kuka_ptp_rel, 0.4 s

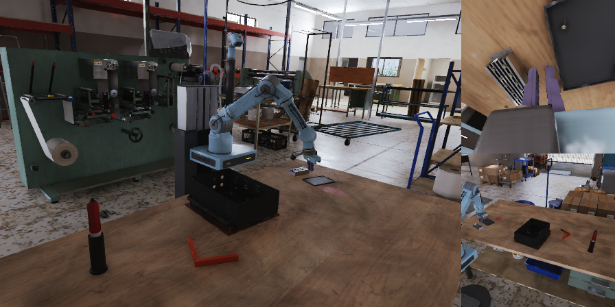R joints -1 48 24 101 -25 30 -42, 581 192 50, 9 20 -98, 91 -41 0, 10. Torso joints 480. Base. Camera 1346 -1223 559, -67 69 -28, 71 71 4

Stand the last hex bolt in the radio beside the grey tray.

PTP_REL {A1 -9.71, A2 6.11, A3 -7.68, A4 -17.94, A5 -3.28, A6 19.36, A7 3.40}
